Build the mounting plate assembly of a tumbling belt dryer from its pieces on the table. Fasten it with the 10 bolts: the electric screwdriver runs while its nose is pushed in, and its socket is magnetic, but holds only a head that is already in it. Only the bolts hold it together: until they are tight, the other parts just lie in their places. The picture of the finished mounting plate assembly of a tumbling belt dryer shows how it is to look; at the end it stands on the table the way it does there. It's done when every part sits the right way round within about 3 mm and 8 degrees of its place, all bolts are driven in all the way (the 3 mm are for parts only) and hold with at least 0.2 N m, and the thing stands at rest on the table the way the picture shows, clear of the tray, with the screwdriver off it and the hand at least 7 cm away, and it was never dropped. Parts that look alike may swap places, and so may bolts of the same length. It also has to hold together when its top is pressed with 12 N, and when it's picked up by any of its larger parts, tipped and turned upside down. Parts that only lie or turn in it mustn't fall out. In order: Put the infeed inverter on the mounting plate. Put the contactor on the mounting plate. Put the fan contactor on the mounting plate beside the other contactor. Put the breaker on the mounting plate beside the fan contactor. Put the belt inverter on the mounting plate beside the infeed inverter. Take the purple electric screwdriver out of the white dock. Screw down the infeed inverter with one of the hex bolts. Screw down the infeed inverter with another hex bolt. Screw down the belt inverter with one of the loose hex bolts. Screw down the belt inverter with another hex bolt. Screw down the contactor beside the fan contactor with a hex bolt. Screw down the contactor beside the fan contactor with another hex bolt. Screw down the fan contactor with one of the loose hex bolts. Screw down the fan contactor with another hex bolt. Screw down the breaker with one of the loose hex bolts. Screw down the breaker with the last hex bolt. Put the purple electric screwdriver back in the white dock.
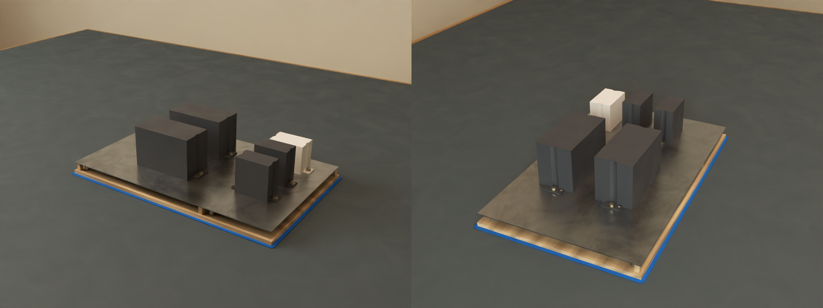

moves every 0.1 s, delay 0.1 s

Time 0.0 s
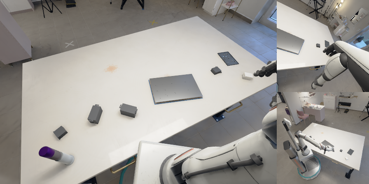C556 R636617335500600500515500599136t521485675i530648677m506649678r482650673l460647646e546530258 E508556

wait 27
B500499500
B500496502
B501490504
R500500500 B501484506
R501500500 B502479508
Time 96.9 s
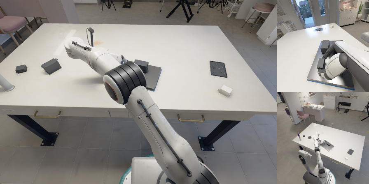C551 R473636425525572564591504460022t515534677i522591678m509564589r486561579l468559572e491572317 E500550

R501502499
R501502499
R501502499
hold
hold
hold
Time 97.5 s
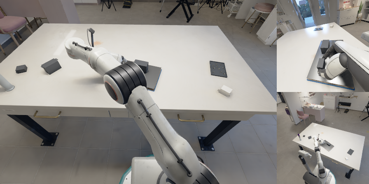C551 R474636425525573564591504460022t516534677i522591678m509564589r486561579l468559572e492572317 E500550

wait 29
Rt502510499i502491498
Rt501504499i501496499
Rt500499500i499500500
Rt500499500i499501500
Rt500498500i500502500
Rt500498500i500502500
Rt500496500i500505500m500500501r500500501l500500501
R501498499t503492500i500512500m500499507r500499502l500499502
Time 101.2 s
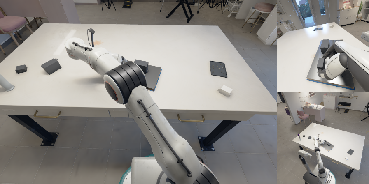C551 R474637425525573564591504460028t516530677i522595678m509564589r486561579l468559572e492572317 E500550

Rt504493500i500512500m500499508r500497509l501497507
Rt504497500m500500508r500498505l501498505
Rt503501500m499500508r500498509l501498508
Rm499499507r500498507
Rm500499506l501499505
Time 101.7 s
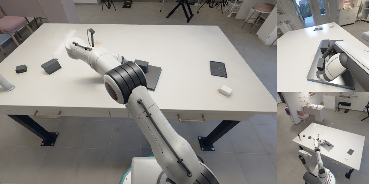C551 R474637425525573564591504460038t520525677i522607679m509563601r486558589l469556581e492572317 E500550

Rr500500503
Rm500500502r500500501l501500502
Rr500500501
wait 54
R501498499
R501493499
R501486500
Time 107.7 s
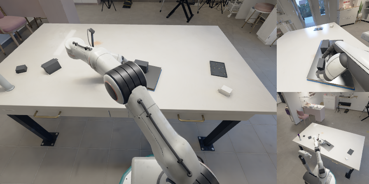C551 R474636425525573564591504460037t521526677i522607679m509562605r486557594l470555585e492571317 E500550

R500477500
R501471499
R501467499
R501470499
R501477499
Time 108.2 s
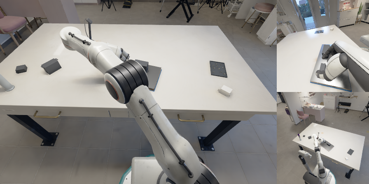C551 R474623425525573564591504460037t521526677i522607679m509562605r486557594l470555585e493569316 E500550

R501487499
R501495499
R501498500
hold
hold
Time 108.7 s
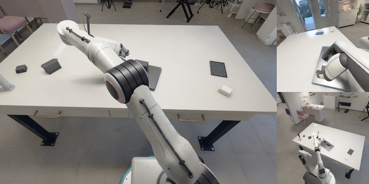C551 R474618425525573564591504460037t521526677i522607679m509562605r486557594l470555585e493569315 E500550

hold
B500501500
B501505500
B502512500
B502520500
B503528500
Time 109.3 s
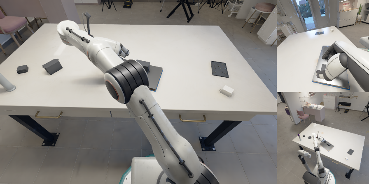C550 R471616426525573564591504459037t521526677i522607679m509562605r486557594l470555585e491567317 E500550

B505536500
B506543499
B506549499
B506554500
B507559500
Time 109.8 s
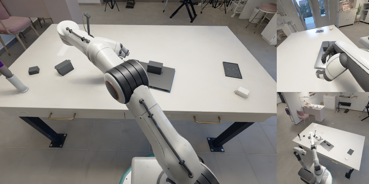C550 R469616427525573564591504460037t521526677i522607679m509562605r486557594l470555585e488567317 E500550

B508562499
B509565499
B509568500
B509571500
B509571499
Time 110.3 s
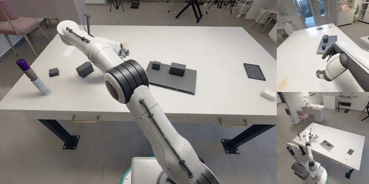C551 R468617424525573564591504459037t521526677i522607679m509562605r486557594l470555585e490568314 E500550

B509570499
B509569499
B509569500
B508564500
B508562499
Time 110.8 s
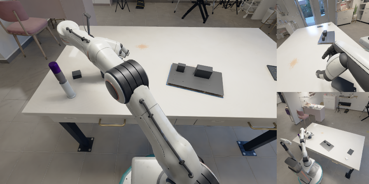C551 R469616424526573564591504459037t521526677i522607679m509562605r486557594l470555585e490567314 E500550

B507556499
B507553500
B506547500
B505540500
B504533500
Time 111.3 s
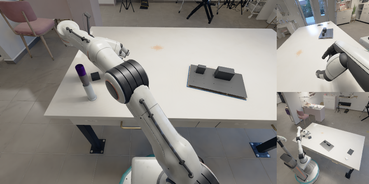C551 R469614423525573564591504459037t521526677i522607679m509562605r486557594l470555585e490564313 E500550

B503526500
B502519499
B501510500
hold
hold
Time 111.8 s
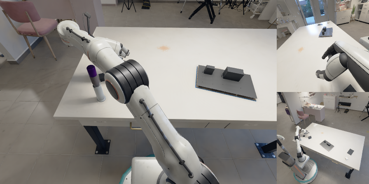C550 R473617427525573564591504459037t521526677i522607679m509562605r486557594l470555585e492568317 E500550

hold
hold
hold
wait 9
R501499499498499500500
R501499499496497501500
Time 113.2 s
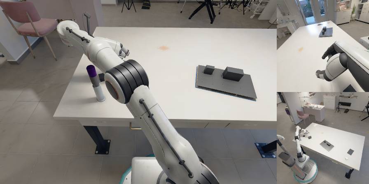C550 R473617427525573564591504460037t521526677i522607679m509562605r486557594l470555585e492568317 E500550

R501498499492495501500
R501497499487492502500t500499500
R501498499483489503500
R502498498481486504500
R501498498480485505500i500501500
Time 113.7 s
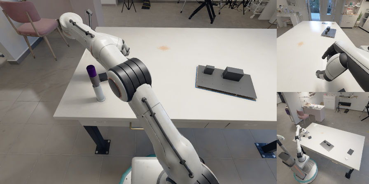C550 R472618426514586549596499473038t521525677i522607679m509562605r486557594l470555585e494567318 E500550

R501498499479484506500
R501500499480483507500
R502500500482483507500
R501499500483482508500t500499500
R500500499483481509500
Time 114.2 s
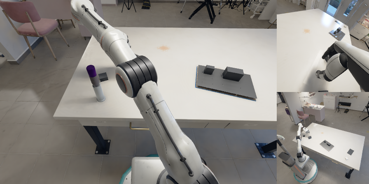C550 R471619424494599514600506503039t521525677i522608679m509562605r486557594l470555585e498568322 E500550

R501500499485482510500i499501500
R500501499486481511500
R501501499487480512500t500499500
R501501499488480513500
R500501499489480514500t500499500i500501500
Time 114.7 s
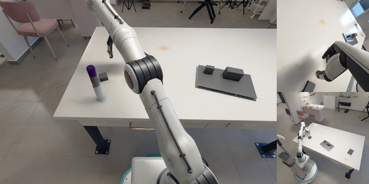C550 R470620421474594477588532536040t521524677i521609679m509562605r486557594l470555585e505572329 E500550

R500502498491480514500
R499502498493480515500t500499500
R499501498495480516500
R499502498497480517500t500498500i500501500
R499501497498481518500t500499500i500500499
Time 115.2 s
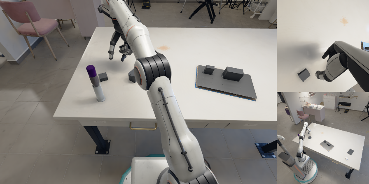C550 R469621419465582454560557557042t521523677i521610679m509562605r486557594l470555585e511572332 E500550

R499502496501482518500t500499500i500501500
R499502496504481518500i500501500
R498501495506482519500t500499500i500502500
R498502494508483519500
R499502493511485518500t500498500
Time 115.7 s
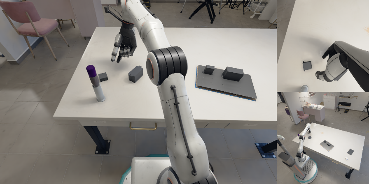C550 R467622416460571442514567573044t521522677i521612678m509562605r486557594l470555585e520564328 E500550

R499501493514486517500t500499500
R498500492516488517500t500498500i500501500
R498501491518489516500t500499500
R498501489521491514500t500498500i500502500
R499501489522494512500t500499500i500501500
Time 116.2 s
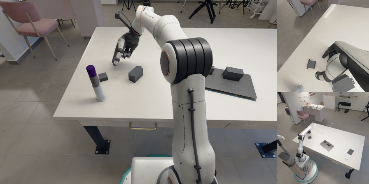C550 R465624413453573450474543586046t521520677i521613678m509562605r486557594l470555585e527551317 E500550

R499501488523496510500t500499500i500502500
R498501488524498507500i500501500
R498504489519500504500
R500509492512501502500
R500511495506501501500
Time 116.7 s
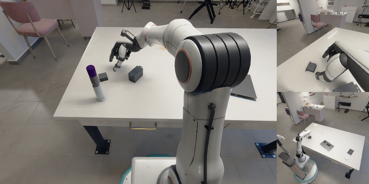C550 R463625410446580476464503593048t521519677i521615678m509562605r486557594l470555585e531540301 E500550

R500507497
R501503498
R501501499
hold
hold
hold
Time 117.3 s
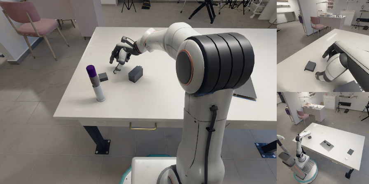C550 R463629409445581479464500593048t521519677i521615678m509562605r486557594l470555585e532539299 E500550

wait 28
R500499499
R497499497
R491499495t500501500
R483499492t501505500i501496500m500500499r500500499l500500499
R478501490t501509499i501491499m500500496r500500496l500500497
R476506489t501516498i501484498m500499495l501500496
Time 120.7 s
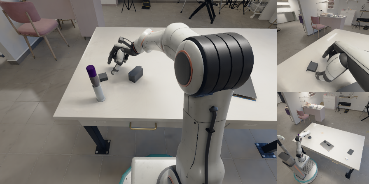C550 R459629407445581479464500593047t521520677i521614678m509562605r486557594l470555585e530539299 E500550

R479512491t500498500i500501500m500500501r500500501l500500501
R486516493i499507501
R492517496500500500500
R496515497
R497513497
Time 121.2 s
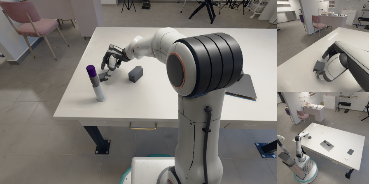C550 R449636404446581478464501593043t522522676i521612678m509562605r486557593l470555584e527540300 E500550

R498511497
R498510498
R499506499
R500502499
R501500499
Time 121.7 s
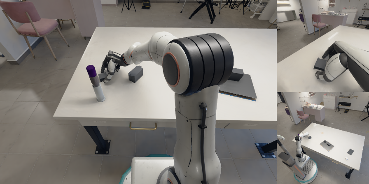C550 R447642403446581478464501593044t522521677i521612678m509562605r486557593l470555585e526541302 E500550

R501500499
hold
hold
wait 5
Rt500507500i500495500
hold
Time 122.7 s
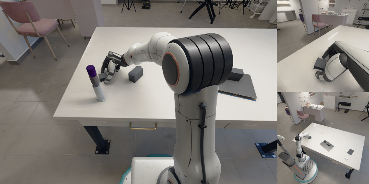C550 R447643403446581479464501593044t522522677i521612678m509562605r486557593l470555585e526541302 E500550

Ri500495500
Rt500504500i500495500
Rt500504500i500495500
Ri500495500
Rt500504500i500495500
